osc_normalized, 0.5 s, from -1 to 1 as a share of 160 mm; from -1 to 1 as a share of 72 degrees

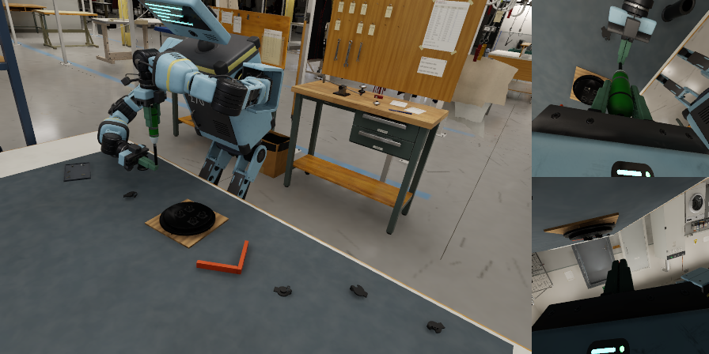R 438 77 871, -25 95 -21, -97 -25 0, 1. L 436 86 1052, -1 1 -100, -96 -28 1, 33. Base. Camera 1107 1060 1466, -73 -50 -47, -61 79 10

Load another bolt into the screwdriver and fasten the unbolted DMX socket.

[0.004, -0.007, 0.001, 0.000, 0.000, 0.000, 1.00, 0.006, 0.010, -0.007, -0.002, 0.006, -0.278, 1.00, 0.000, 0.000, 0.000]
